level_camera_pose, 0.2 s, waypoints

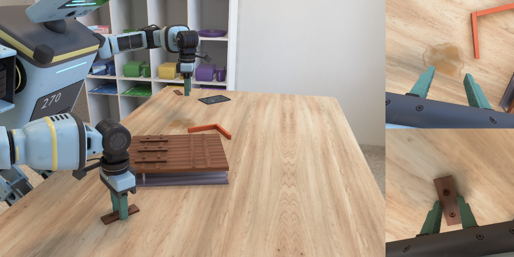R -189 513 702, 0 100 0, -59 0 81, 29. L -24 375 1332, -1 100 0, -7 0 -100, 54. Base. Camera 1286, 0 38 93, 100 1 0
R453628425500600500441500581029 L494594583499600500493500400054 B500500500

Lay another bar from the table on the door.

R453625426500600500441500581000
